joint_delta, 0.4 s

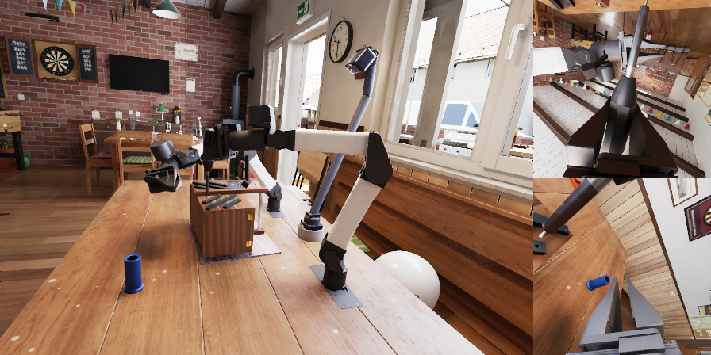R joints 24 42 66 5 32 88, 510 79 232, 11 97 -21, 32 16 93, 14. L joints 33 -19 111 6 90 1, 412 72 326, 83 -54 -14, 54 84 -1, 34. Camera 474 923 483, -28 -93 -24, -96 27 7

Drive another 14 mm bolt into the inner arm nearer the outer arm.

L500508500496500500489
